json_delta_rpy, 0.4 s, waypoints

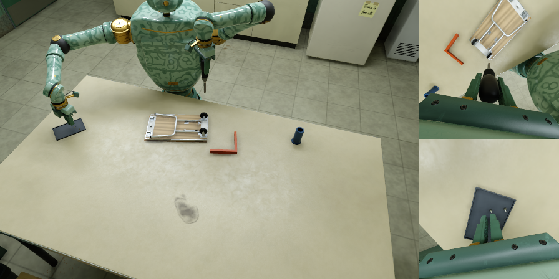R 483 -488 802, 0 0 -100, 44 90 0, 8. L 407 194 1092, 1 -1 -100, -87 -50 -1, 34. Base. Camera 1473 247 1854, -65 -2 -76, -3 100 1

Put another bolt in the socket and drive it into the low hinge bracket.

{"right": {"position": {"x": 6.1, "y": 3.2, "z": -1.7}, "rotation": {"roll": 0.0, "pitch": 0.2, "yaw": 5.0}, "grip": 0.08}, "left": {"position": {"x": -0.5, "y": -0.1, "z": 1.1}, "grip": 0.22}}
